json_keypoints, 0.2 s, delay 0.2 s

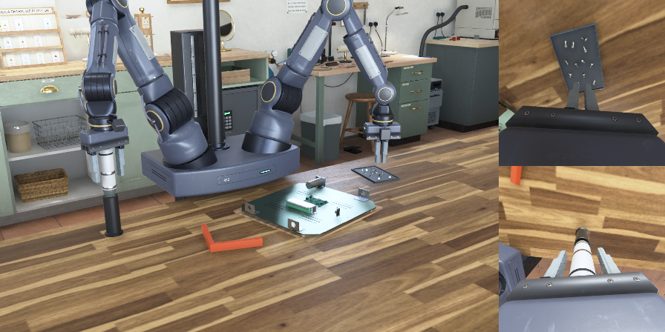R 214 -444 166, 0 0 -100, 22 -98 0, 60. L 290 440 66, 0 0 -100, 49 87 0, 9. Base. Camera 1546 -836 614, -81 50 -31, 53 85 -2
{"right": {"points": [214.4, -444.0, 286.2, 205.8, -405.2, 166.1, 223.0, -482.8, 166.2]}, "left": {"points": [290.7, 439.6, 186.4, 297.4, 452.3, 66.3, 283.2, 426.8, 66.4]}, "base": [0.0, 0.0, 0.000]}

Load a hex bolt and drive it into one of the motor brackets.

{"right": {"points": [213.5, -444.1, 283.3, 205.1, -405.4, 163.2, 222.3, -483.0, 163.4]}, "left": {"points": [294.6, 444.5, 170.6, 298.7, 463.9, 50.7, 289.8, 425.7, 50.6]}, "base": [0.1, -0.2, 0.000]}
